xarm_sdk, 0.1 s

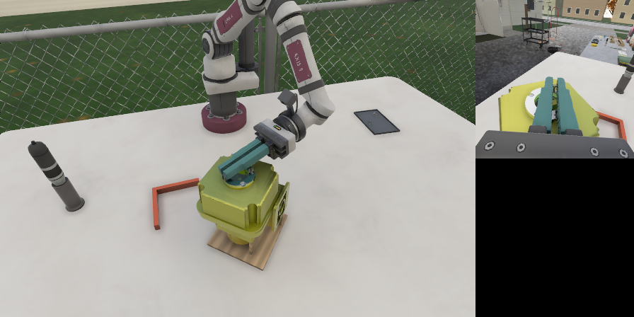R 505 -75 221, 39 -91 -17, -92 -40 0, 6. Camera 866 -125 561, -74 15 -65, 22 97 -4
arm.set_servo_cartesian([505.5, -75.2, 220.6, -178.4, -80.4, -68.3])
arm.set_gripper_position(64)

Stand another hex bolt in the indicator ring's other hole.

arm.set_gripper_position(1)
